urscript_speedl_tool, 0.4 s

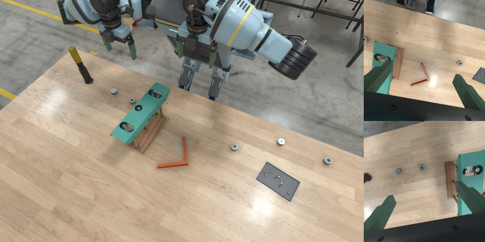R -254 582 708, 0 100 0, 89 0 -46, 110. L 38 539 610, 0 100 0, 89 0 -46, 110. Base. Camera 901, -2 84 54, 100 2 0

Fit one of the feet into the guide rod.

speedl(in_tool([-0.010, -0.003, 0.096, 0.00, 0.00, 0.33]), a=5) # right
rq_move(0) # right
speedl(in_tool([0.000, 0.000, 0.000, 0.00, 0.00, 0.00]), a=5) # left
rq_move(0) # left
set_base([0.000, 0.000, 0.000])
